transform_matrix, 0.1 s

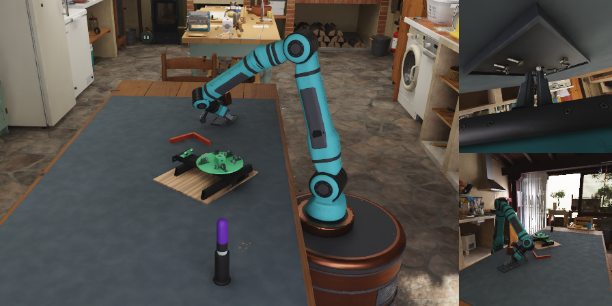R 519 -381 19, -56 -56 -61, 70 -71 0, 6. Base. Camera 379 1782 846, 6 -90 -43, -100 -7 1
matrix: 0.435 0.705 -0.560 0.519 0.428 -0.709 -0.560 -0.381 -0.792 0.004 -0.611 0.019; gripper: 0.006
base: 0.000 0.000 0.000

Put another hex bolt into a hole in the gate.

matrix: 0.438 0.711 -0.550 0.520 0.440 -0.703 -0.558 -0.378 -0.784 0.002 -0.621 0.023; gripper: 0.000
